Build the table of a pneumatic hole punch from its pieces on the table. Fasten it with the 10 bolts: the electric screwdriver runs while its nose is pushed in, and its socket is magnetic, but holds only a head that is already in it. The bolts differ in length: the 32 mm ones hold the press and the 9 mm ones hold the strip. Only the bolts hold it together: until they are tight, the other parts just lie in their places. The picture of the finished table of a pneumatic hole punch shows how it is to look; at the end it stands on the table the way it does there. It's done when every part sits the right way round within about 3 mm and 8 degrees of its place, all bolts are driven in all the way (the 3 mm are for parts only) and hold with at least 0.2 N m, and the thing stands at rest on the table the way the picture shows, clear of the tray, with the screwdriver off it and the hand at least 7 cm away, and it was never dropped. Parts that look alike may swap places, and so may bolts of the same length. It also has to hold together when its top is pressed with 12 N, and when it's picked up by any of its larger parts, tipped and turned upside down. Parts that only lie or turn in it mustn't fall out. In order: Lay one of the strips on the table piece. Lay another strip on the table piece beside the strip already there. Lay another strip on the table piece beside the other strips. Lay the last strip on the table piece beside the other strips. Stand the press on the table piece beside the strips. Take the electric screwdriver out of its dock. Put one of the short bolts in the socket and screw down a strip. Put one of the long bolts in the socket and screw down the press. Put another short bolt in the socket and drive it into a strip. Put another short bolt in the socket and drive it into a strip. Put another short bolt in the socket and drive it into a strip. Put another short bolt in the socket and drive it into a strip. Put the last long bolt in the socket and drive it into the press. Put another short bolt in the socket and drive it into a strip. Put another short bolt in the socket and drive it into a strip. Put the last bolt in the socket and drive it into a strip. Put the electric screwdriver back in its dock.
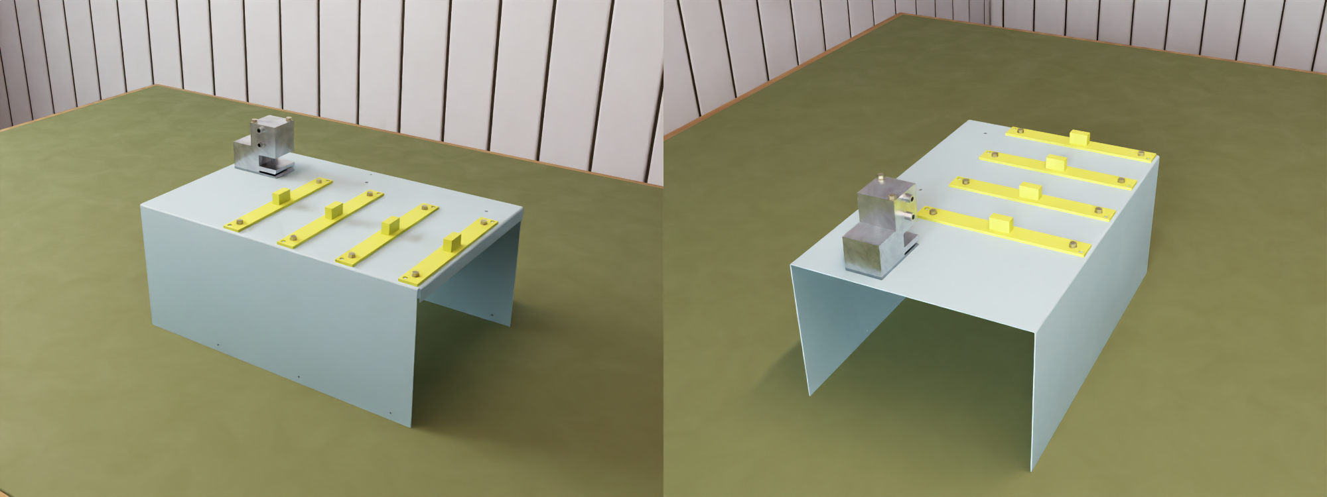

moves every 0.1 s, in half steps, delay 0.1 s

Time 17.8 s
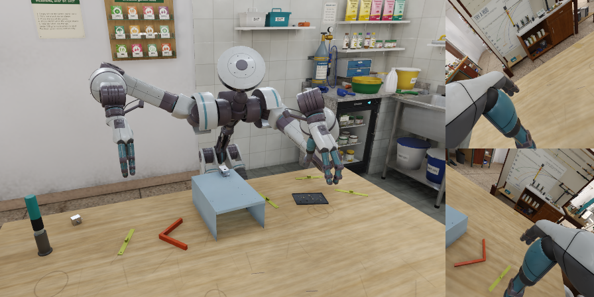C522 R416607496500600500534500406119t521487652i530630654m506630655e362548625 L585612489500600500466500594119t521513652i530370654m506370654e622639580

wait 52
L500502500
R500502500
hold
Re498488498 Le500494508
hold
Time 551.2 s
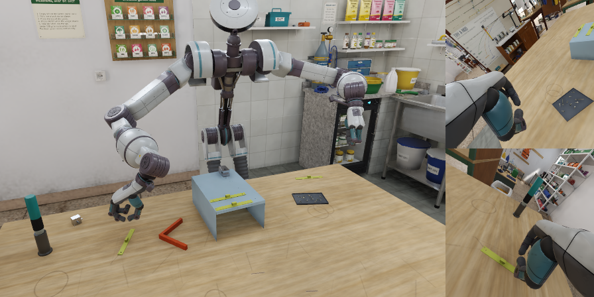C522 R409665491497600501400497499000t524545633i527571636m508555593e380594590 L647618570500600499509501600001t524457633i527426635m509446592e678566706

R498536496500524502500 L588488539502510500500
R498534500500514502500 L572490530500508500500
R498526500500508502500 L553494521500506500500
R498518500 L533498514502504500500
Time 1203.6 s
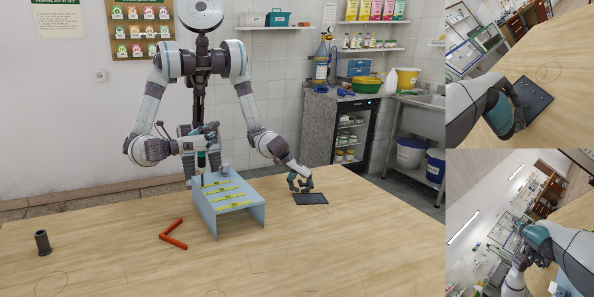C522 R492596546560498580580497440000t585617598i532551585m507550585e387636614 L593680569502600498402502522000t524455633i527428636m509446593e553651689

R500498498 L499506484500498500500
R500492498 L499510480500498500500
R500486500 L499510480500496500500e509492483
R500480500 L499510482e519488485
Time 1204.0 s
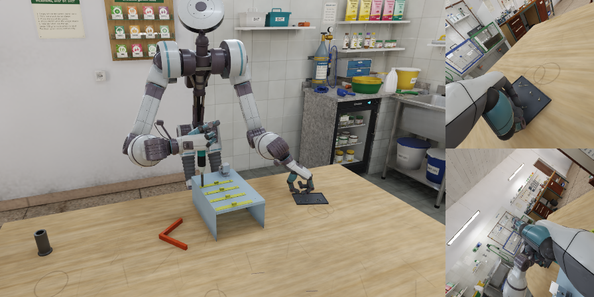C522 R492595546560498580580497440000t585617598i532551585m507550584e387636613 L593681567502600498402502521000t524455633i527428636m509446593e552651686

R498470500 L501508490e525488491
R498470500 L500508496e520492497
R500480502 L498510500
R500486500
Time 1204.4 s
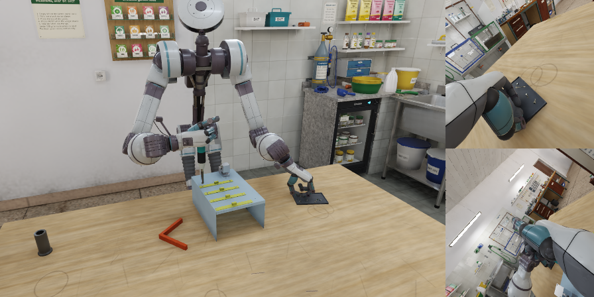C522 R492590546560496580580497440000t584617598i532551585m506550584e387635613 L593682564502600498402502519000t524455633i527428636m509446593e556649684

R500492500 L500504500
hold
hold
hold
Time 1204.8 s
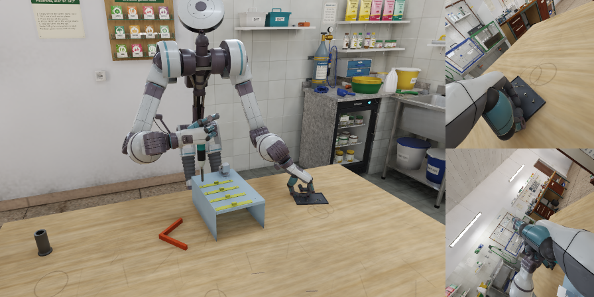C522 R492588546560496580580497440000t584617598i532551585m506550584e387634612 L593683564502600498402502519000t524455633i527428636m509446593e556649684

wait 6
L500504500
hold
L500504500t500498500i500503500
L500506502t500496500i501505500
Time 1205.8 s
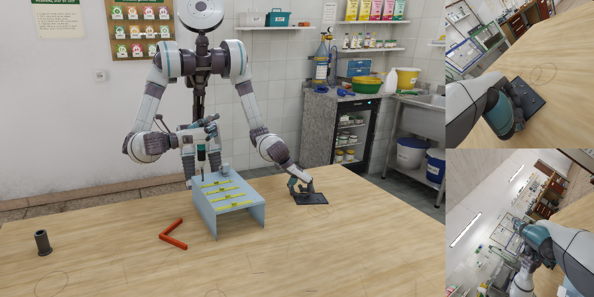C522 R492588546560495580580497440000t584617598i532551585m506550584e387634612 L593683564502600498402502519000t524455633i527429635m509446593e556649685

Lt500496500
Lt500496500i500503500
L500504500i500502501
Lt500499499i500501500m500499499
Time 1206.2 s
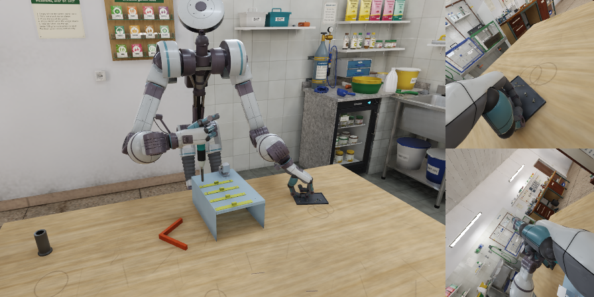C522 R492589546560495580580497440000t584617598i532551585m506550584e387634612 L593684564502600497402502519000t524451633i528434635m509446593e556649685

L500504500t500499499i500502499m500500497
L500502500t500498499i500503499m500500496
Lm500500496
Lm500500496
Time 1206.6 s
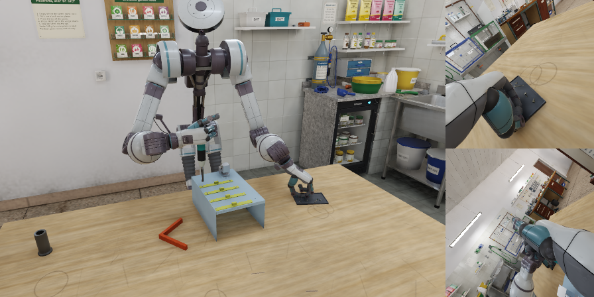C522 R492589546560495580580497440000t584617598i532551585m506550584e387634612 L593684564502600497402502519000t524451633i528434635m509446590e556649685

Lt501497499
hold
Lm500500499
Le417520483
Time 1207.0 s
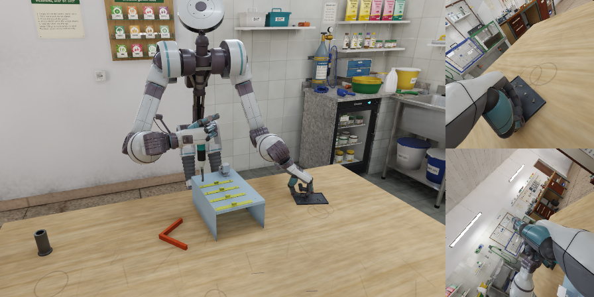C522 R492589546560495580580497440000t584617598i532551585m506550584e387634612 L593684564502600498402502519000t524451633i528435635m509446586e556649685

hold
hold
R498498500 Lm500500499e512498503
L500498500e522494503
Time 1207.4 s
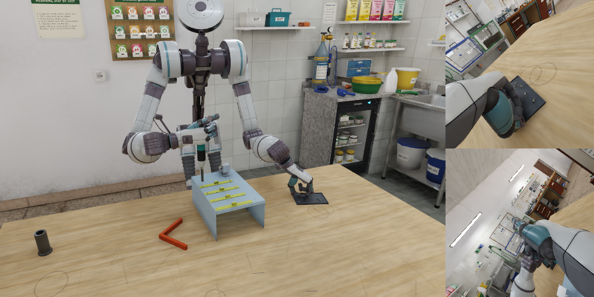C522 R491589546560495580580497440000t584617598i532551585m506550584e387634612 L593683564501600498402502519000t524451633i528435635m509446586e546652683

L502492502m500500498e528492502
L500488500e528492500
L500490500m500499498e528492500
L500494500e524494499
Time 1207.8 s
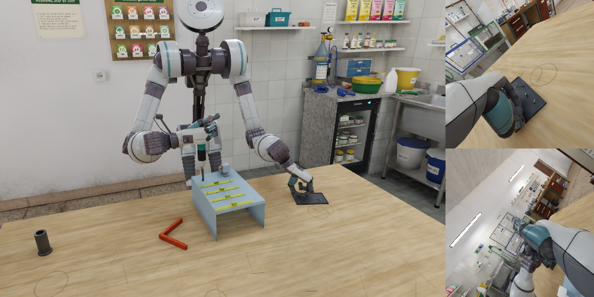C522 R492588546560496580580497440000t584617598i532551585m506550584e387634612 L593682564502600498402502519000t524451633i528435635m509446584e550650683

L500496500
Lm500500499
hold
Lm500500499
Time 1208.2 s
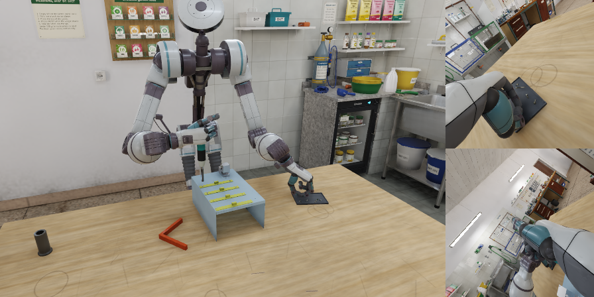C522 R492589546560495580580497440000t584617598i532551585m506550584e387634612 L593681564502600498402502519000t524451633i528435635m509445582e553650684

hold
hold
hold
Lm500500499
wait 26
R502496500 L500498500
R504492500 L498492502t501498499
R506486502 L498486502
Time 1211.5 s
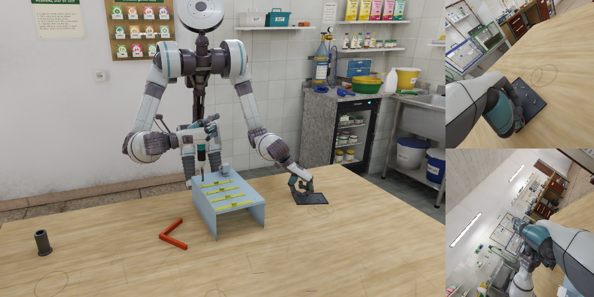C522 R492588546560495580580497440000t584617598i532551585m506550584e387634612 L593681564502600498402502519000t524451633i528435635m509445581e553650684

R510480505 L500478500
R516472505 L500470498502502498500
R524466505 L498464498502504494500
R530466506 L496464500503510490500e520492501
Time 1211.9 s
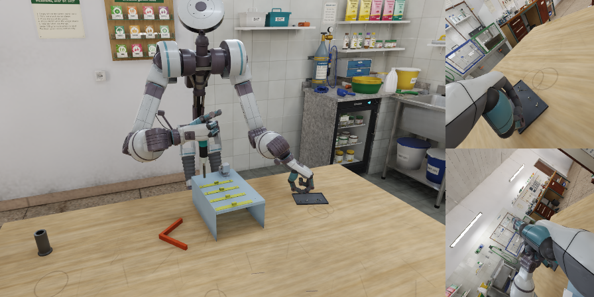C522 R494584547560495580580497440000t584617598i532551585m506550584e388634611 L593676564503600498402503520000t524451633i528435635m509445581e554649683

R538472506 L492464498505516484500
R544478509 L490464493505522478500
R549486511 L484468493506526472500
R551490511 L482470493508530470500
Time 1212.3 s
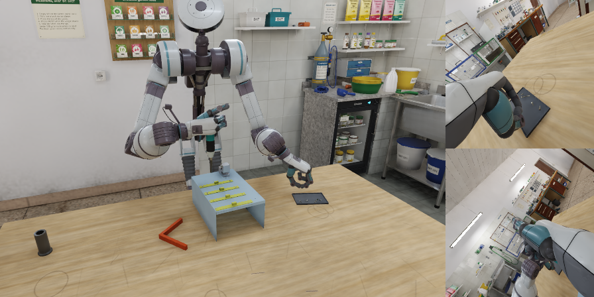C522 R502579548560496580580497440000t584617598i532551585m506550584e392633608 L592669563515599500406514532000t524451633i528435635m509445581e558648683

R553492513 L478472493508532468500
R551492511 L477476491508532468500
R553492511 L473480488506532466500i501503498
R554490509 L471478486506532466500e537486512
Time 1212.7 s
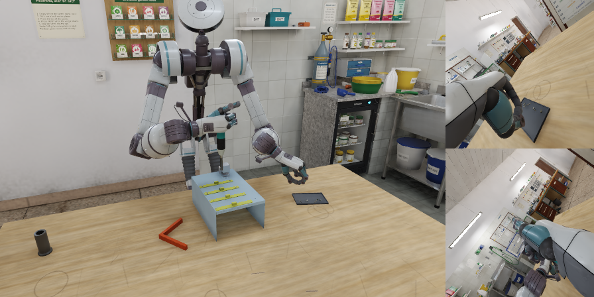C522 R513578550560495580580497440000t584617598i532551585m506550584e398633606 L588663561537593500421532552000t524451633i528435635m509445581e564646687

R554490509 L471480486508532468500
R554492509 L473480486508532468500
R553494511 L473482488508532468500
R555494511 L471480490506532468500
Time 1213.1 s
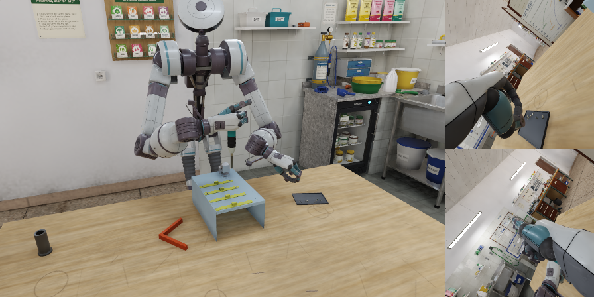C522 R524576552560495580580497440000t584617598i532551585m506550584e405633604 L583659558557582494444545570000t525451633i528435635m509445581e571643689

R555494511 L471480488506532468500
R553494511 L473482488508532468500e544478509
R553492511498502502500 L473480488508532468500
R554492509 L475480490508532466500
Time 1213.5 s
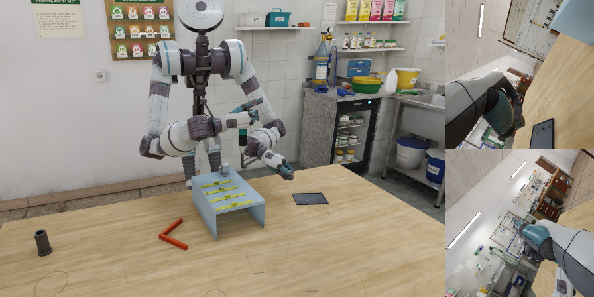C522 R535575554560495580580497440000t584617598i532551585m506550584e412633603 L578654555572567484472550582000t525451633i528435635m509445581e578640691

R553492511 L475480490508534468500
R553492511 L477482491508534468500
R553490511 L479482491506532468500
R553492513e529492492 L479484489506532468500
